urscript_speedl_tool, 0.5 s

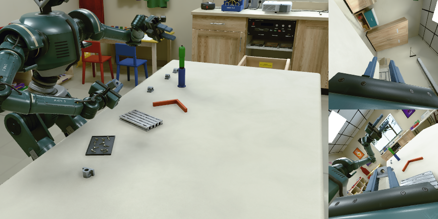R -193 464 1336, 36 -9 93, 82 50 -27, 24. L 25 304 1525, 69 10 -71, -31 -85 -42, 35. Base. Camera 682, 0 39 92, 100 1 0

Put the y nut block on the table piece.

speedl(in_tool([0.000, 0.000, 0.000, 0.00, 0.00, 0.00]), a=5) # right
rq_move(253) # right
speedl(in_tool([-0.089, -0.020, 0.052, 0.28, -0.51, -0.42]), a=5) # left
rq_move(175) # left
set_base([0.000, 0.000, 0.000])
